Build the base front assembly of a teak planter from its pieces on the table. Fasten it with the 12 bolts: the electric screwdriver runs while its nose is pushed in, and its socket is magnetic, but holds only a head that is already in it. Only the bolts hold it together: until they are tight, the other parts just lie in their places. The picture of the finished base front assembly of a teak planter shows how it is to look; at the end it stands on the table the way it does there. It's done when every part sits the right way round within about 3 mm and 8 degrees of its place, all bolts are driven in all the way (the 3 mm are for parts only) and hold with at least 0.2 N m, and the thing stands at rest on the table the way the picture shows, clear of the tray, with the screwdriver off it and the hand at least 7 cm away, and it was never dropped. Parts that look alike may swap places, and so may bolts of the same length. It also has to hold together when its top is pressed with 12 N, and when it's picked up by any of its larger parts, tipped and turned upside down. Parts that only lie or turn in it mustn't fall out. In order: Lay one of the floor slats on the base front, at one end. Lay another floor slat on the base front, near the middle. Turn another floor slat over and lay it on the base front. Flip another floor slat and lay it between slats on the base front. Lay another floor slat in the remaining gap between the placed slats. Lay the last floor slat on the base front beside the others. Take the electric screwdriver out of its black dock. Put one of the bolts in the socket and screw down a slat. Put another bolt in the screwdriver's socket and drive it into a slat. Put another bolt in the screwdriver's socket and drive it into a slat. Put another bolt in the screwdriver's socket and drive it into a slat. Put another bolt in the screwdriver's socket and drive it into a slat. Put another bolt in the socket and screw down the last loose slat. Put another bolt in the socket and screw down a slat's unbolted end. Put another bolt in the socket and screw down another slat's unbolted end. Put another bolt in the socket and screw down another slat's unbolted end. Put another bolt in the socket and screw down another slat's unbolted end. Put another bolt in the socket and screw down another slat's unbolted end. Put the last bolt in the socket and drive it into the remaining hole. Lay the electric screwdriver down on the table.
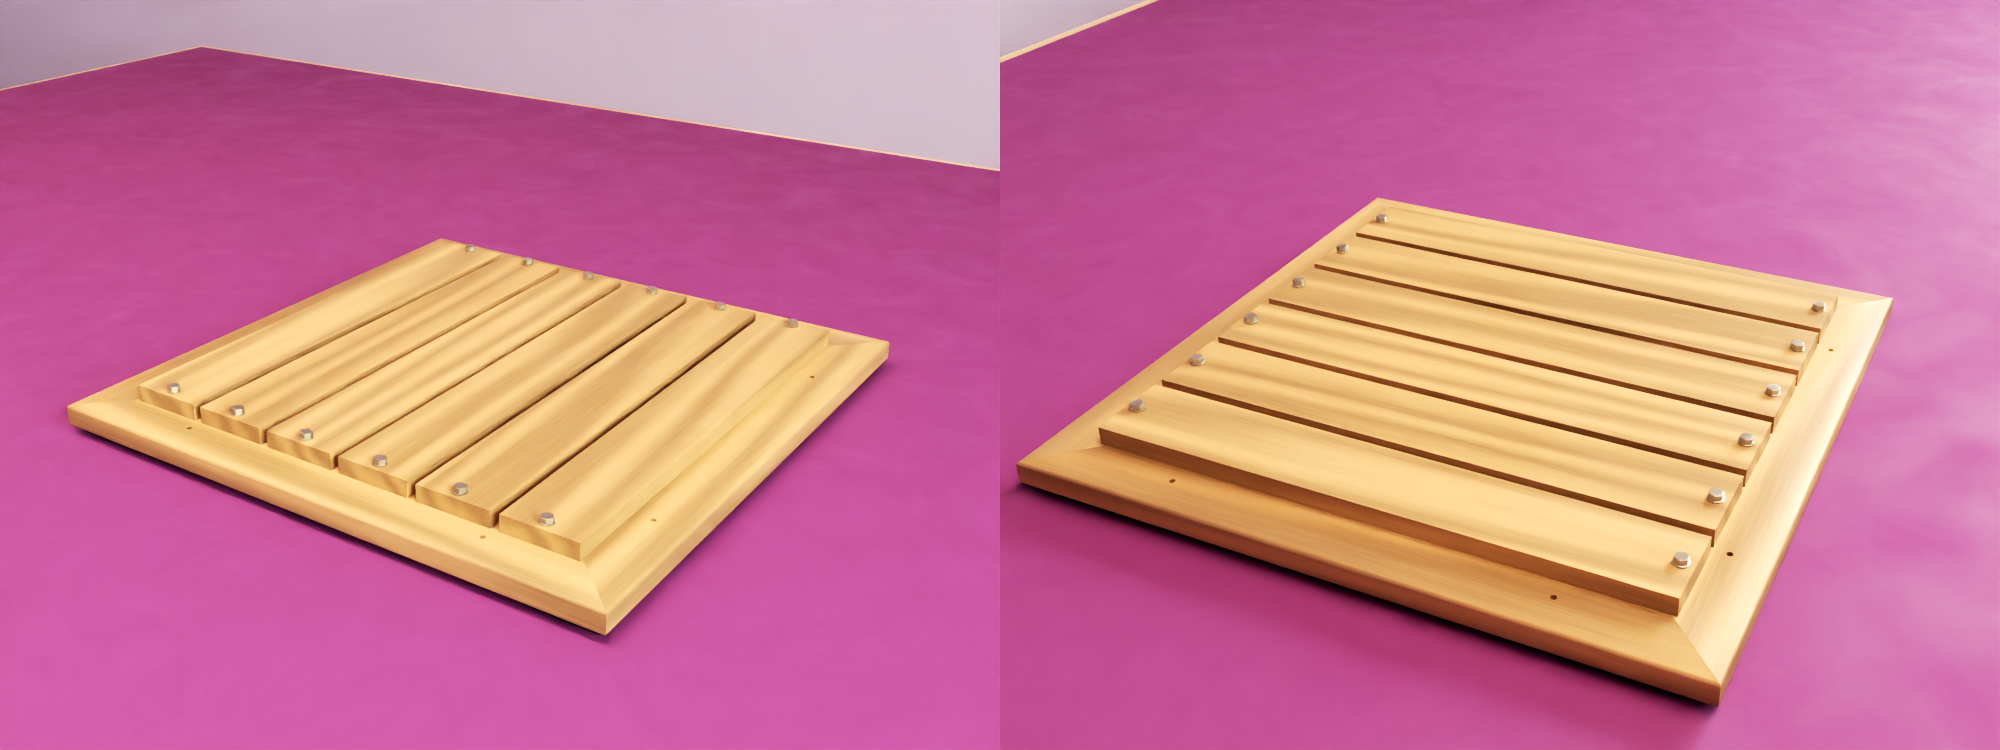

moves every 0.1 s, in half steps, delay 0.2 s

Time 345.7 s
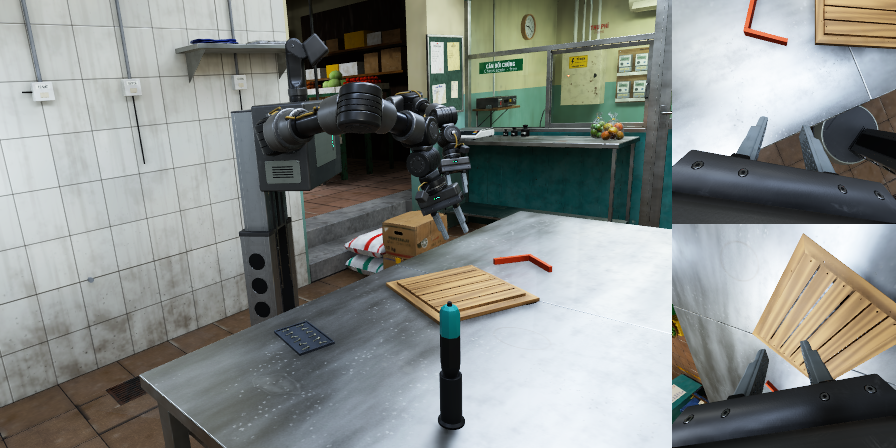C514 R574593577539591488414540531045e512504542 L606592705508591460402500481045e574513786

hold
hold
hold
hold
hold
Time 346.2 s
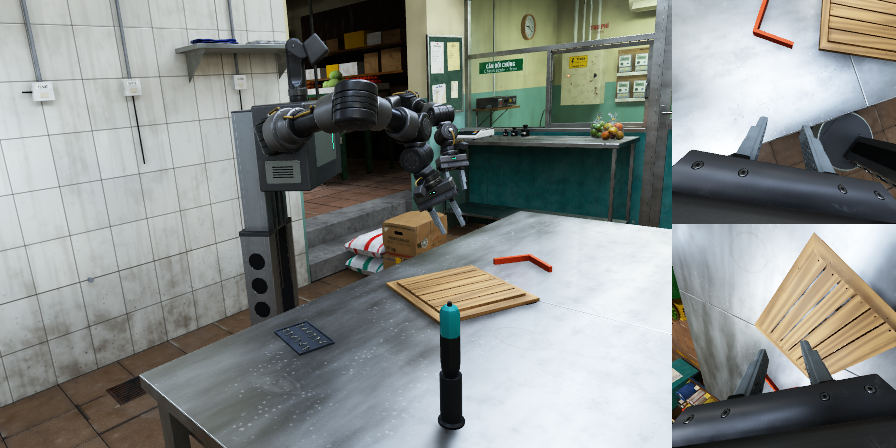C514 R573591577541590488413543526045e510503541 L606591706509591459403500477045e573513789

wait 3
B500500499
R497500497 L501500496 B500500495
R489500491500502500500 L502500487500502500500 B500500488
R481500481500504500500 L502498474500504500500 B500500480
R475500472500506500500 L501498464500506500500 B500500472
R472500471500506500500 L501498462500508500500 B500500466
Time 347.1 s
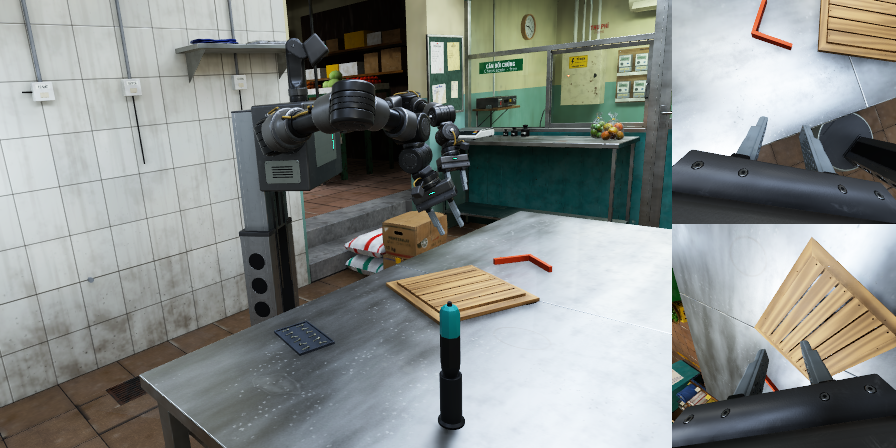C514 R570591574541590487414543529045e504504538 L607591702508591458402499480045e577513783

R473500475500506500500 L501500464500508500500 B500500460
R475500480500506500500e478494490 L501500468500506500500 B500500454
R473500481500506500500 L499500469500506500500 B500500449
R474500483500506500500 L497498470 B500500443
R472500484500506500500 L495498470499506498500 B500500437
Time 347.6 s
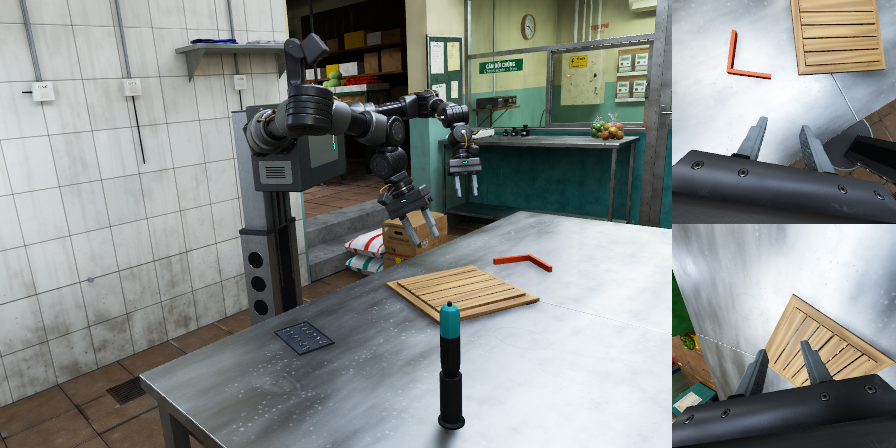C514 R546591553537590479422543545045e474503530 L607591671499591458400499500045e594512755

R472500484500506500500 L493500471499506498500 B500500433
R473500487500506500500 L492500475500506500500 B500500429
R476498491 L492500480500504500500 B500500424
R479498494500504500500 L492498481500504500500 B500500422
R480500496500504500500 L490498482e496492480 B500500419
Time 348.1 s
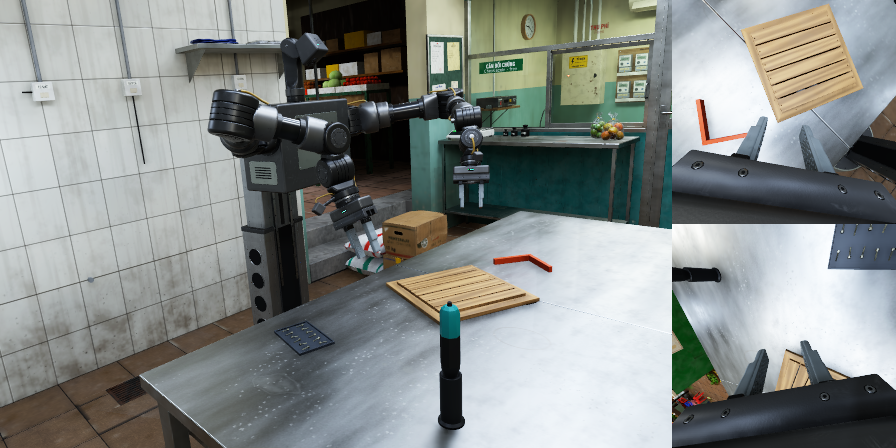C514 R504591533530590469438543566045e429504530 L597591628487591460404500529045e607512711

R482500497 L491498486500502500500 B500500417
R485500498500502500500 L493500490500502500500 B500500415
R489498499500502500500 L494498494 B500500415
R494500502 L497500497 B500500414
R497498503 L497500499500502500500 B500500413
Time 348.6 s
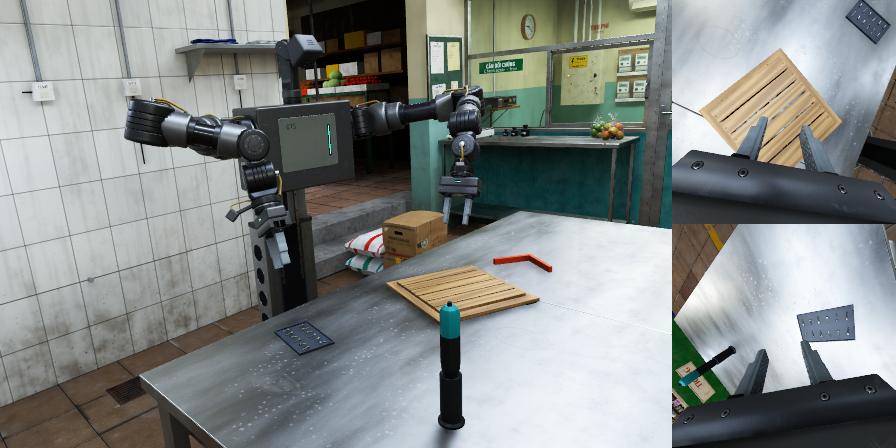C514 R452591525518590461463543583045e379505547 L571591584475591466419499559045e606512660

B500500415
B500500416
R502500499 L503498503 B500500417
R508500498 L508498506500498500500 B500500422
R514500498500498500500 L513500507498496501500 B500500424
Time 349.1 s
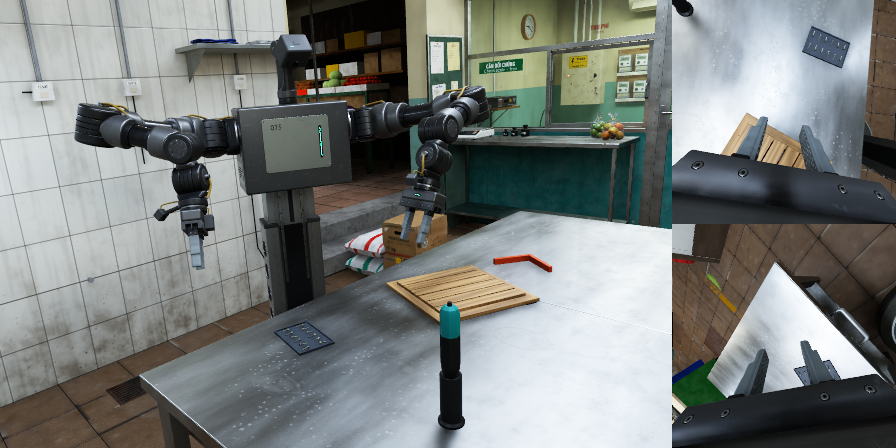C514 R402591535505590458491543590045e340505578 L534591553465591476442499582045e591512614

R515498495 L514500506 B500500428
R515498493500498500500 L515500508500496500500 B500500431
R516500491500496500500 L517498507 B500500436
R517500488e516492485 L519500507500496500500 B500500441
R521498485500496500500 L523500506500496500500 B500500446
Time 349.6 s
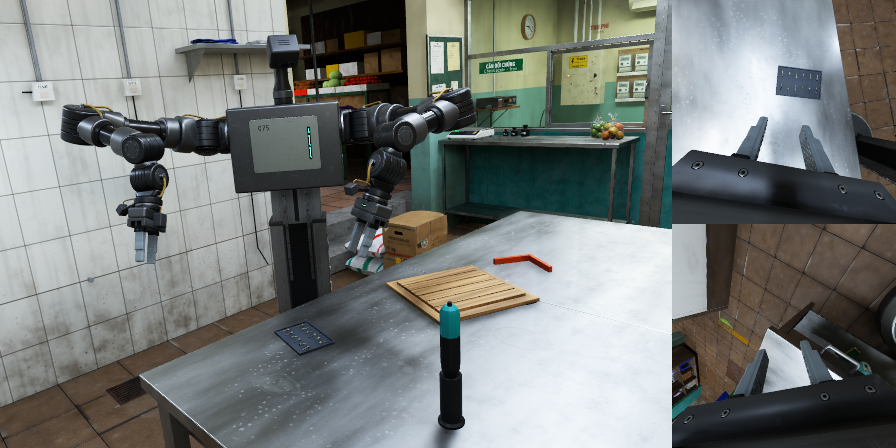C514 R367591553494591458514542589045e319505609 L499591538460591485464499593045e572512583

R524498484500496500500 L527500506500496500500 B500500452
R524500484501494502500 L530500508500494500500 B500500457
R523500480500494500500 L531500507500494500500 B500500465
R525498478500494500500 L531500505500494500500 B500500471
R526498477500494500500 L533500505500494500500 B500500478
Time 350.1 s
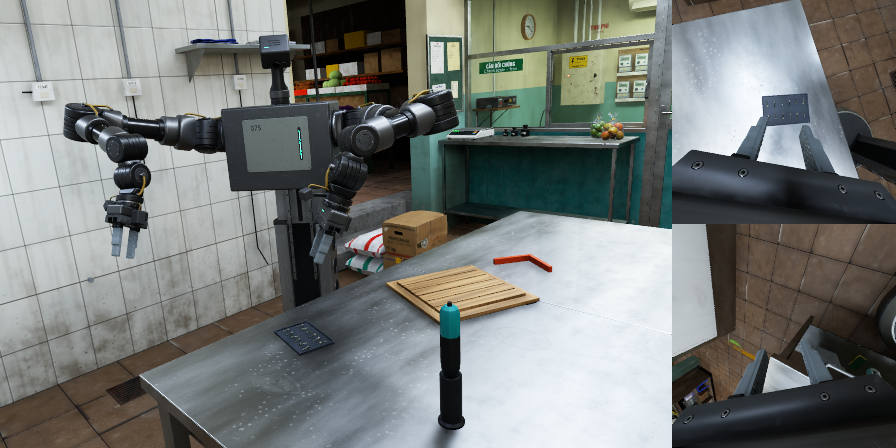C514 R350591567488591459527542587045e312504628 L479591534459591491477500597045e559512568

R528498475500494500500 L535500504500494500500 B500500485
R530500474500492500500 L537500505500494500500 B500500492
R528500475500492500500 L537500505500494500500
R525500480498494501500 L533500505500494500500
R519498486498496501500 L522500504500496500500
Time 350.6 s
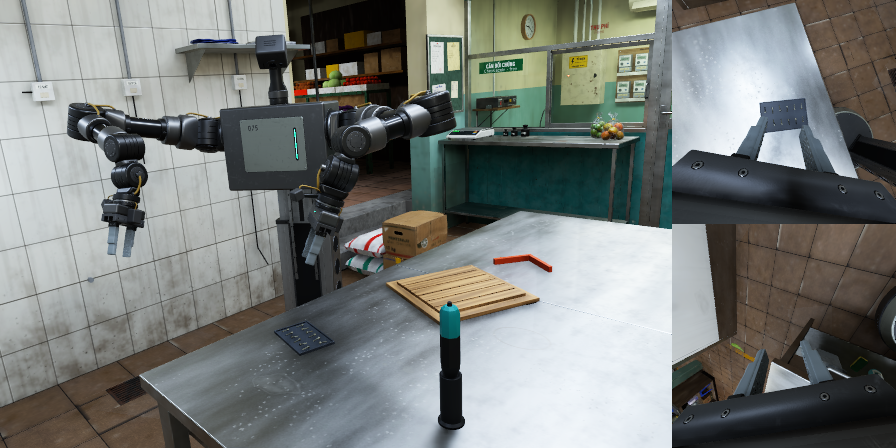C514 R349591568488591460528542586045e313503630 L477591533459591491479500598045e559512566

R510500491 L511500503500496500500
R503500495 L504500501500498500500
L500500500
hold
hold
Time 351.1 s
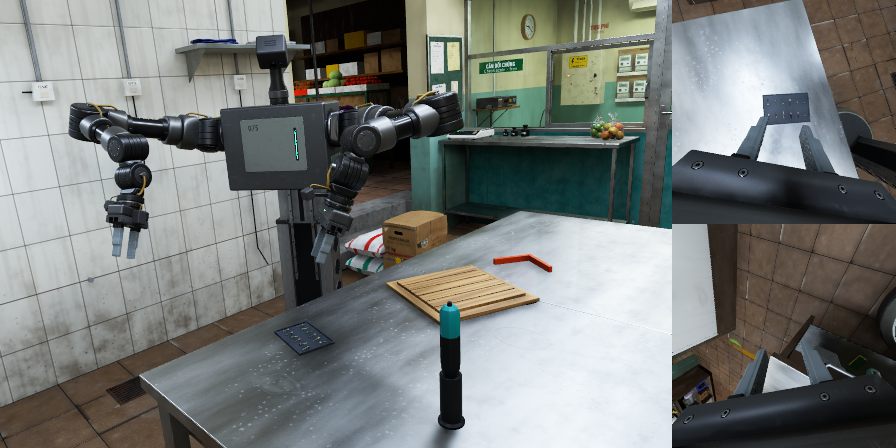C514 R353591565489590459525543587045e316504627 L482591534459591490475500597045e564513569

hold
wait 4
R500506500 L500506500
R500518500 L500518500e500520500
R500536500 L500536500
R500550500e500550500 L500548500e501550502
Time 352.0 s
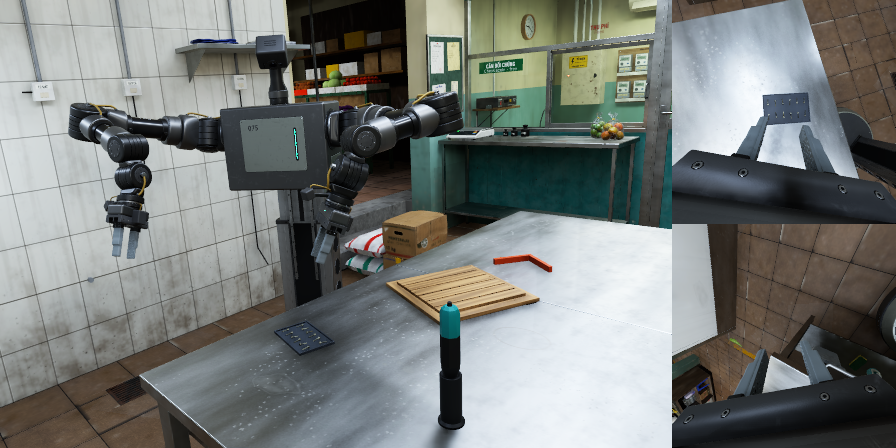C514 R353592565489590459525543587045e316505627 L482592534459591490475500597045e564514568

R500558500e501560502 L500556500e501560502
R501566502e501570504 L501566502e501570504
R500566500e504568505 L500566500e501568502
R500562500e504564505 L500564500e499564503
R500556500e504558507 L500556500e499556504
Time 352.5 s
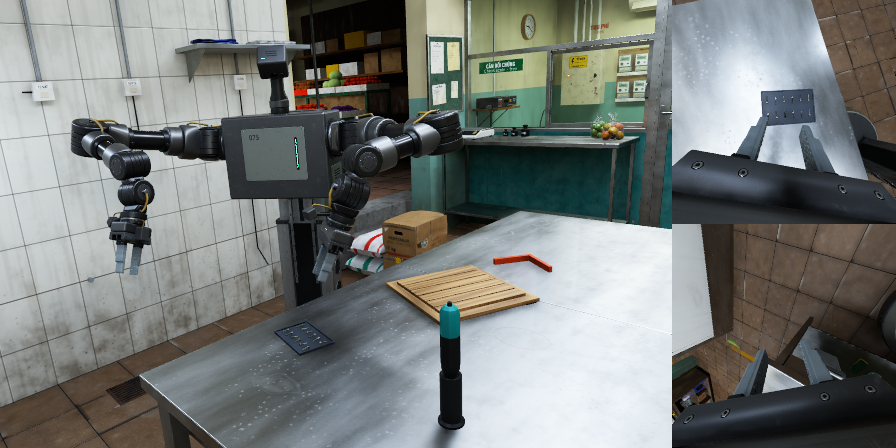C514 R353606565489590459525543587045e315520626 L482606534459591490475500597045e564530568

R500546500e506548506 L500544500e499546504
R500530500e506532506 L500530500
R500514500 L501514502
R501504502 L501504502
hold
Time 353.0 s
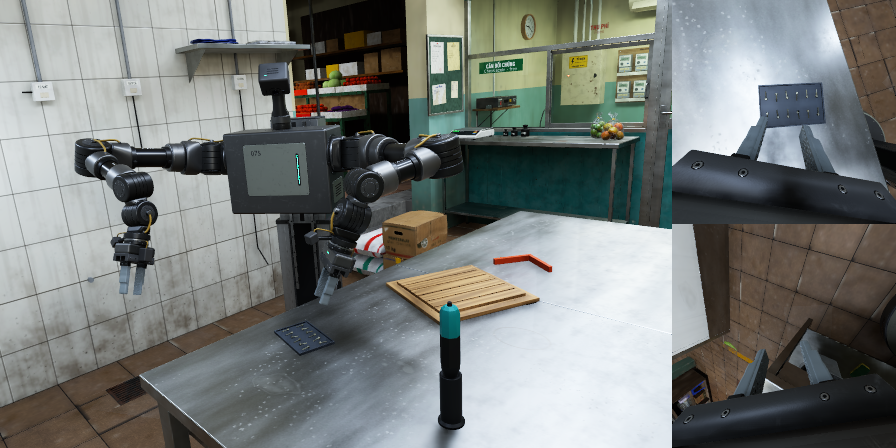C514 R353618564489590459525543587045e315531626 L482618534459591490475500597045e564541568

hold
hold
hold
hold
L506500492497496503500
L515498481491490505505
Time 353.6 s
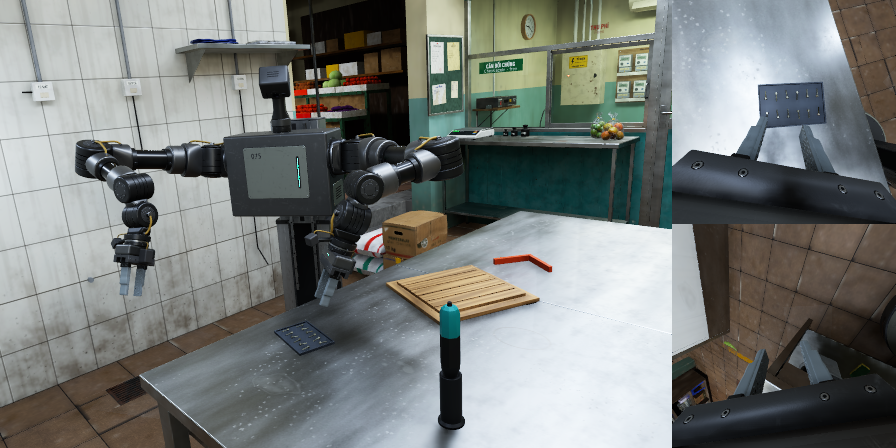C514 R353618565489590459525543587045e315531626 L482618534459591490475500597045e564540568

L527496466486482510500
L536492453479476515504
L547492435472468519500
L556490424467460523500
L566488415466456525503
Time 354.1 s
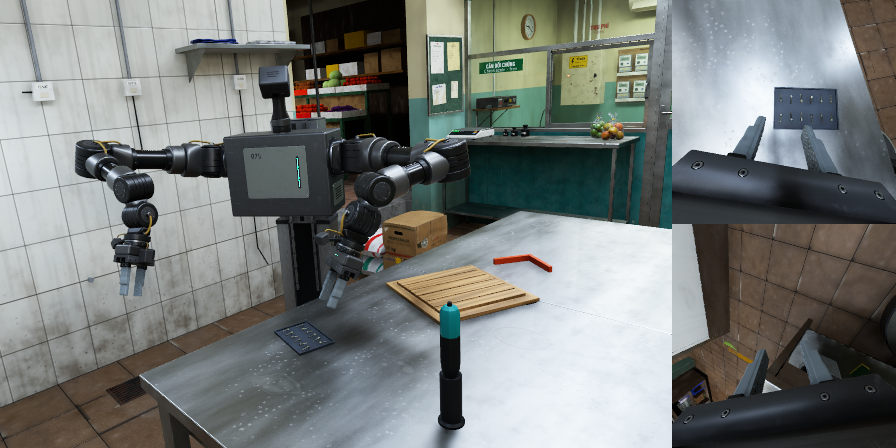C514 R353618565489590459525543587045e315531626 L488617526454585473461508592049e574544575

L570486414464456526505
L572486413462456526500
L572486415462454526503
L573486417462454526500e515532522
L573484419462454526500
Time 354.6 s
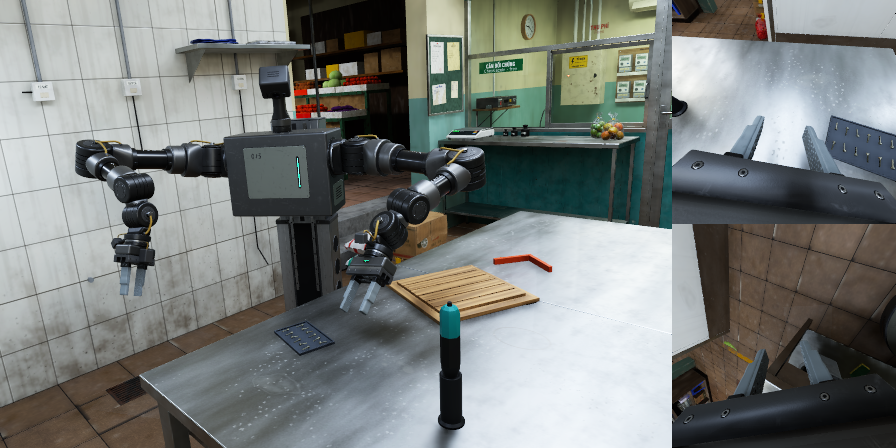C514 R353618565489590459525543587045e315531626 L503614507455563437431520569054e584552585

L576484420462456526500
L578486420462456526504
L576484420464456526500
L575484423464456526500
L567484433467460523500
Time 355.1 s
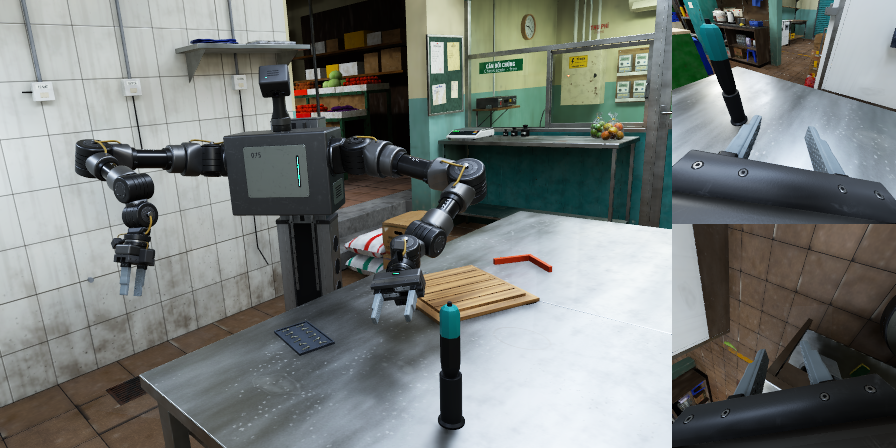C514 R353618565489590459525543587045e315530626 L524610484479527406405516526061e583564586

L557488447472466519503e453544470
L542492460479474513500
L525494473486482509500
L512496486491490505500
hold
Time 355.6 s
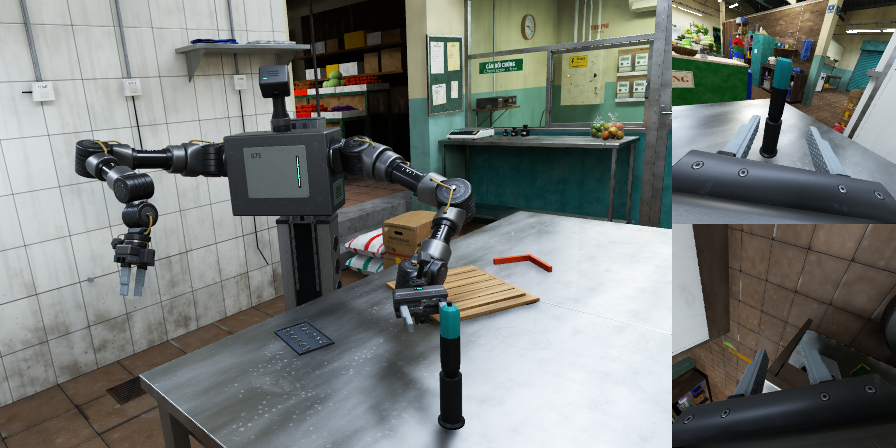C514 R353618565489590459525543587045e315530626 L539607469505502400400502495064e573574580

hold
hold
hold
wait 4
L501500496
L501500483
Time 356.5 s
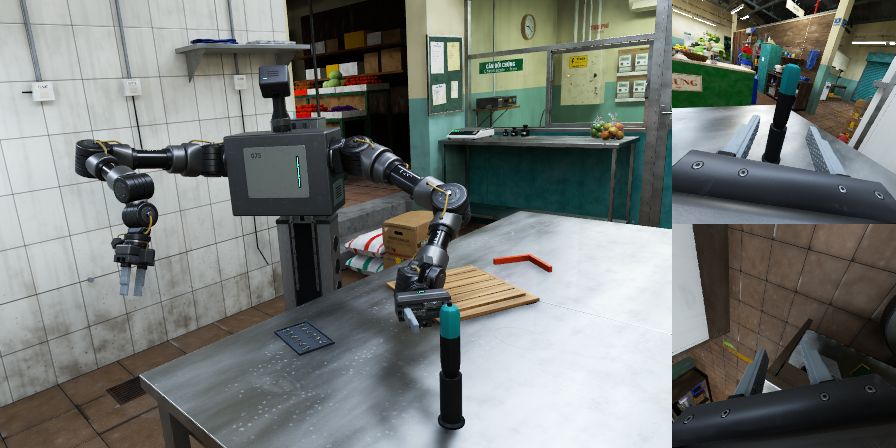C514 R353618565489590459525543587045e315530626 L540607468508500400400500492064e572575579

L503498468
L504498453
L504500446500500500496
L504500446
L504500451500500500495
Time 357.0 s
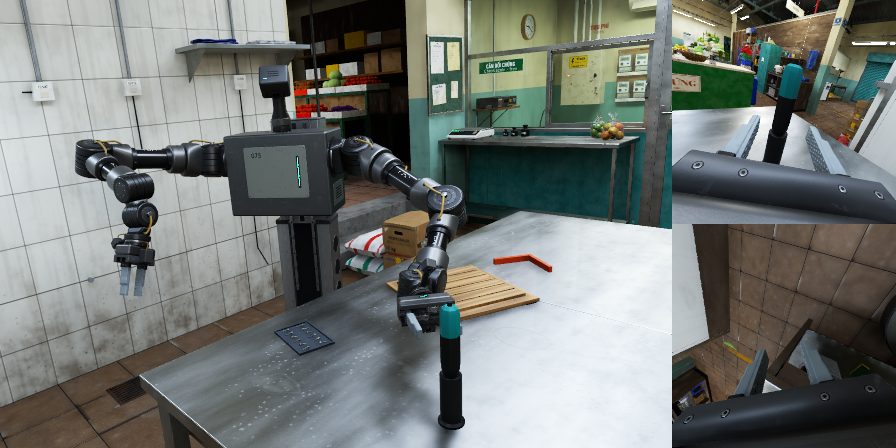C514 R353618565489590459525543587045e315530626 L541607459508499400400500492062e566576576

L503498455
L504500459503500501496
L503500461
L503500463500500500497
L503500468
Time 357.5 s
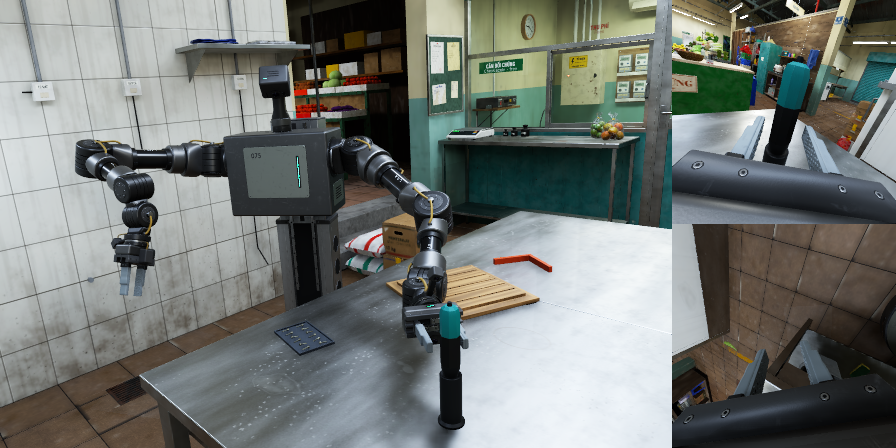C514 R353618565489590459525543587045e315530626 L542607447508500400400500492053e556578570

L502500474
L500500485
hold
hold
hold
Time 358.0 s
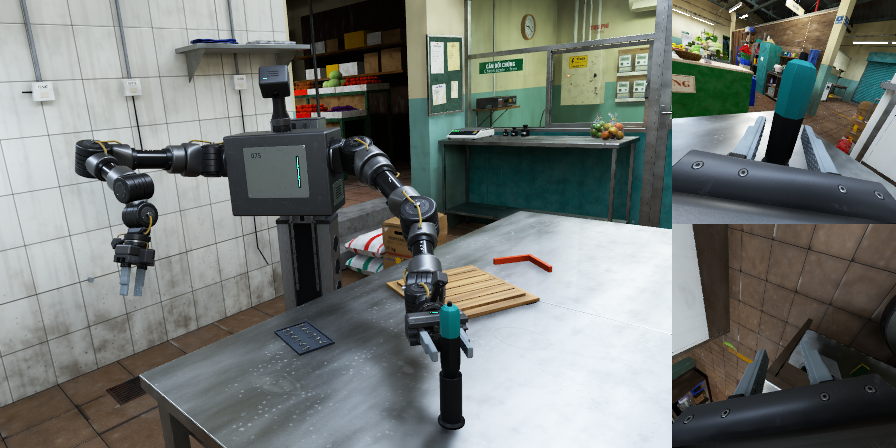C514 R353618565489590459525543587045e315530626 L542607442508500400400500492050e548580567

L500498500500500500460
L500498500500500500460
L500500500500500500460
hold
L500500500500500500466
hold
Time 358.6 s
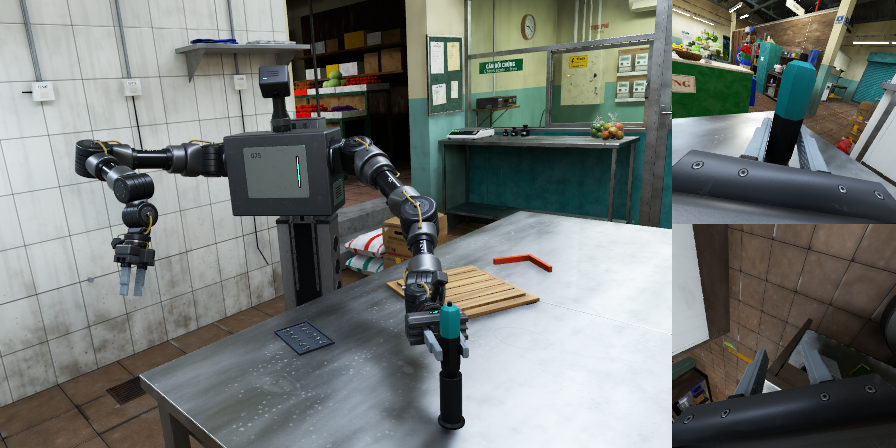C514 R353618565489590459525543587045e315530626 L543606442508500400400500492032e548580567

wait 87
L500496500
L500488500
L500478500
L500466500
L503460501
L501456502
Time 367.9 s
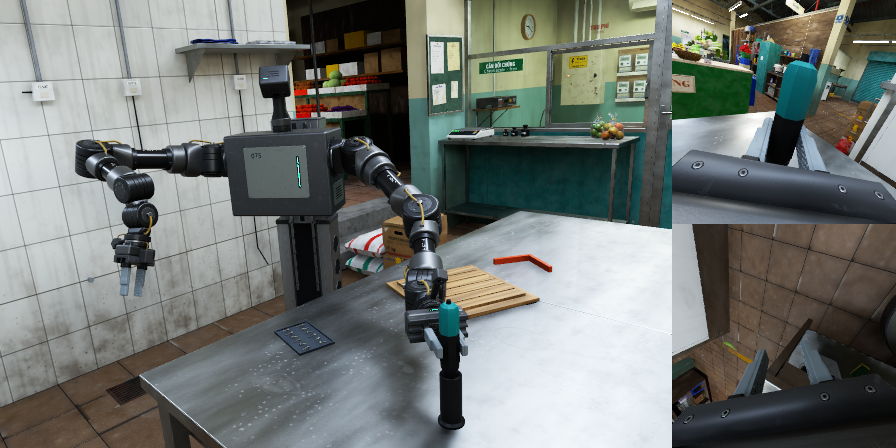C514 R353618564489590459525543587045e315530626 L542604441508500400400500492032e551577567

L503450501
L502440499
L500434500
L498430501e527456500
L498430501
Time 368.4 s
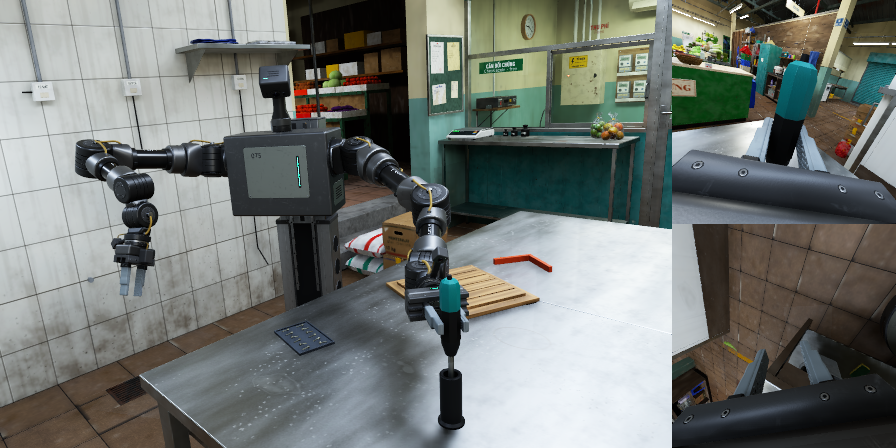C514 R353618564489590459525543587045e315530626 L543591441508500400400500492032e557570568

L501430502
L496436508500504500500
L484448515500508500500
L468466531500516500500
L448484548498524501500
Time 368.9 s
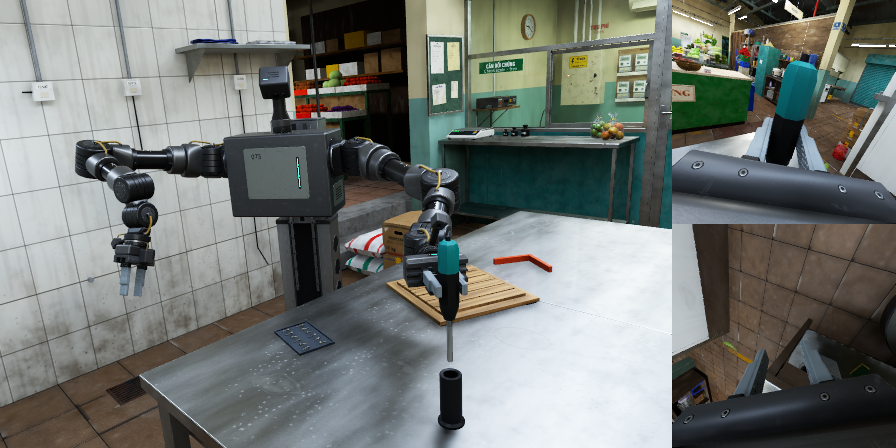C514 R353618565489590459525543587045e315531626 L541575443505500400400500495032e564560569

L434498564498532501500
L422504574500536500500
L420504579500540500500
L417502578498540501500
L416504580498540501500e529492525
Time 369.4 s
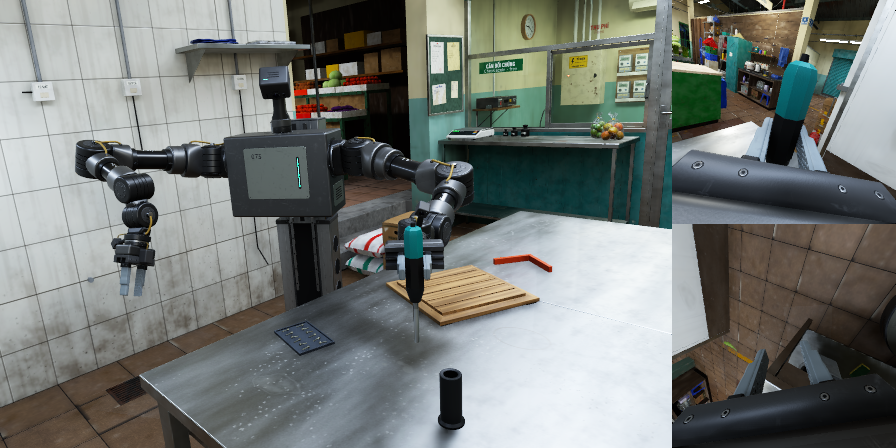C514 R353618565489590459525543587045e315531626 L525574459479500402402500521032e575559577

L414504581500540500500
L418504580500540500500
R501502502 L417504582500540500500
L417506584500540500500
L417506584500540500500
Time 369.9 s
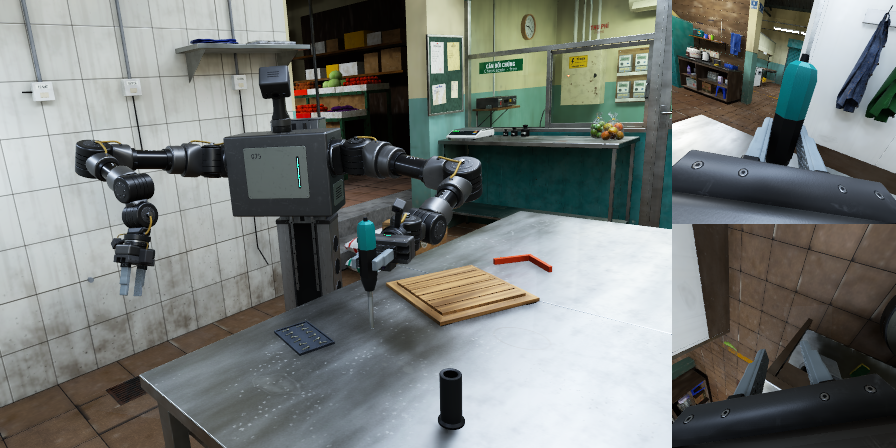C514 R353618565489590459525543587045e315531626 L504576479447500415415500553032e581557583

L417506584498540501500
L419504584498540501500
L421504583500540500500e496496495
L422504585500540500500
L422504585500540500500
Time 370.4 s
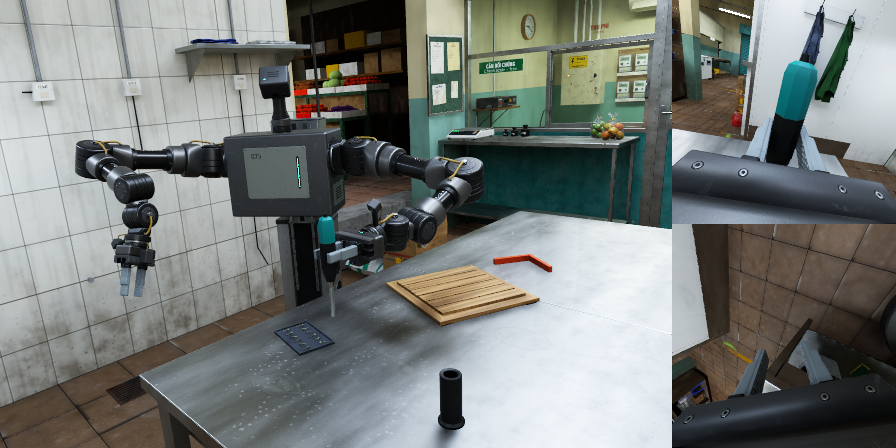C514 R353618565489590459525543587045e315531626 L483577500422500438438500578032e582558584

L423506584500540500500
L436506572500534500500
L452504555501524502500
L471502534501514502500
L486500515500508500500
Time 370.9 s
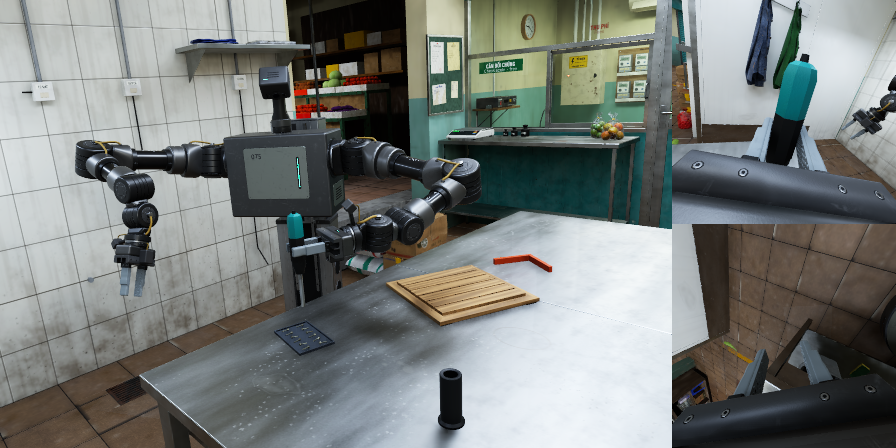C514 R353618565489590459525543587045e315531626 L466579519407500464464500593032e579559581

hold
hold
hold
hold
R500492500 L501490502e499486498
R500476500e498476501 L501476502e499472498
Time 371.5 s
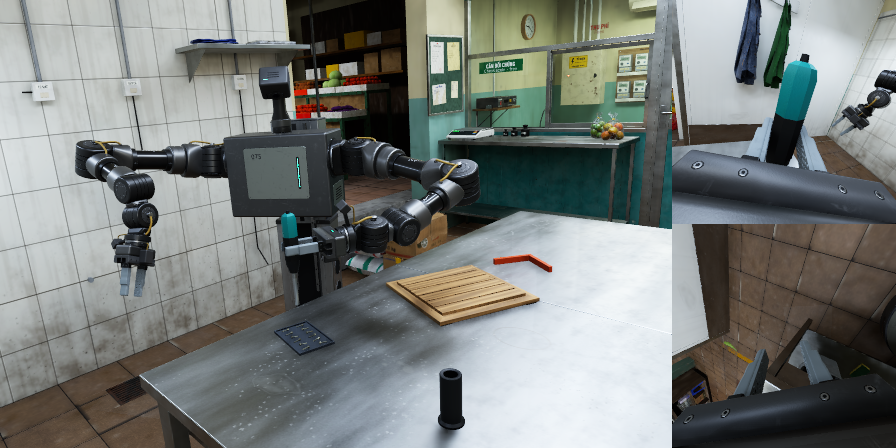C514 R353618565489590459525543587045e315531626 L464579521405500467467500595032e579559580

R500460500e498458501 L500458500e500458500
R499448503e498448501 L501446502e500448500
R501442502e500442500 L501440502e500440500
R501440502e500438500 L501438502e500438500
R500442500e498442501 L500442500e498442501
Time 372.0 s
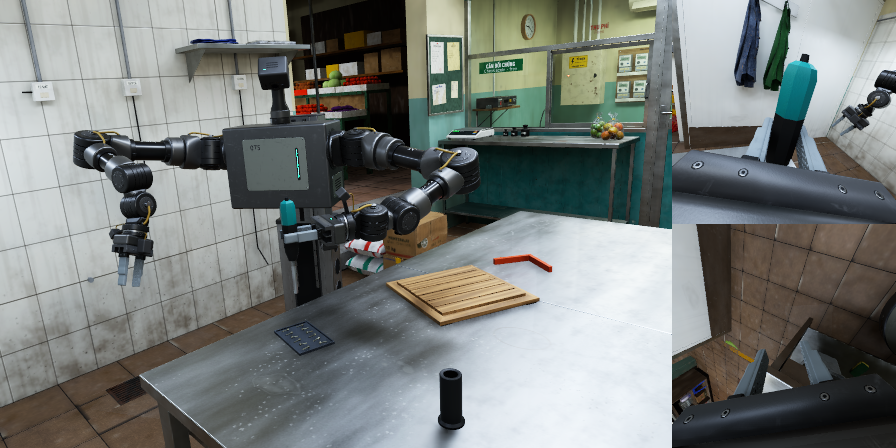C514 R353608565489590459525543587045e315521626 L464569521406500467467500594032e579548580

R501452502e497452499 L500450500e498452501
R501468502 L499468503
L499484503
hold
hold
